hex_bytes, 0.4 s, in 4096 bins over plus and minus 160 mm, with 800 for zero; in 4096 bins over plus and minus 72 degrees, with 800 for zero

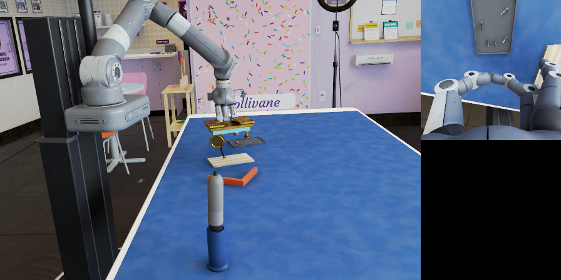R 30 424 1615, -4 100 -1, 18 -1 -98, 0, tips 0 -12 158, 30 105 171, 0 9 160, -30 105 171. Base. Camera 504, -2 28 96, 100 6 0

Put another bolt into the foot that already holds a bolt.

7F58157F180B83C806FFF800800800800800800800800800800800800800800800
